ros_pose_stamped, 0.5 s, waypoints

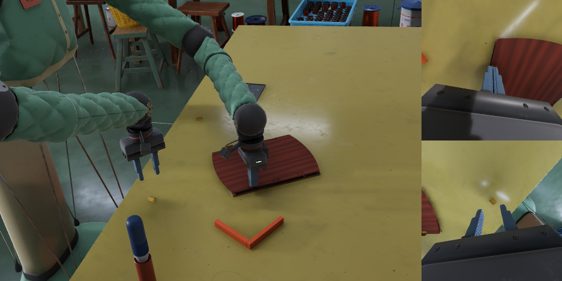R 498 -191 868, 0 0 -100, -71 -71 0, 38. L 775 -91 795, 0 0 -100, -53 85 0, 0. Camera 1040 -1172 1655, -28 80 -54, 96 28 -9
right_pose: {position: {x: 0.4981, y: -0.1906, z: 0.8678}, orientation: {x: -0.924, y: 0.382, z: -0.001, w: 0.002}}
right_gripper: {position: 0.0377}
left_pose: {position: {x: 0.7753, y: -0.0905, z: 0.7954}, orientation: {x: 0.276, y: -0.961, z: 0.001, w: 0.001}}
left_gripper: {position: 0.0000}

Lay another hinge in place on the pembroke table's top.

right_pose: {position: {x: 0.4977, y: -0.1909, z: 0.8676}, orientation: {x: -0.923, y: 0.384, z: 0.001, w: 0.005}}
left_pose: {position: {x: 0.7712, y: -0.0916, z: 0.7934}, orientation: {x: 0.276, y: -0.961, z: 0.002, w: 0.001}}
